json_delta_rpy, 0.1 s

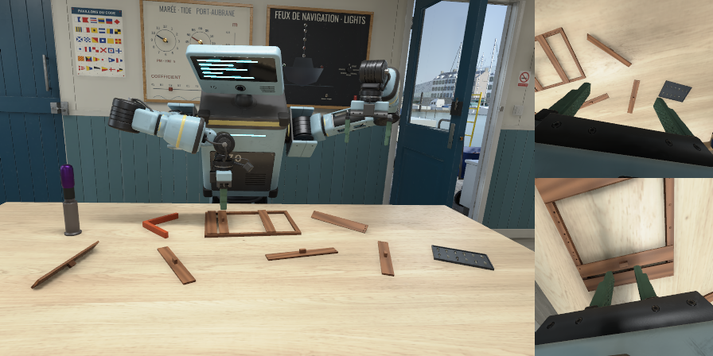R 388 -72 834, 0 0 -100, 100 7 0, 36. L 455 379 1072, 0 0 -100, 42 91 1, 110. Base. Camera 1498 -50 1194, -97 11 -23, 10 99 4

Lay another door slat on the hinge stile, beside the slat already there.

{"right": {"position": {"x": 12.1, "y": -4.4, "z": 2.0}, "rotation": {"roll": 0.0, "pitch": 0.0, "yaw": 0.9}, "grip": 0.33}}
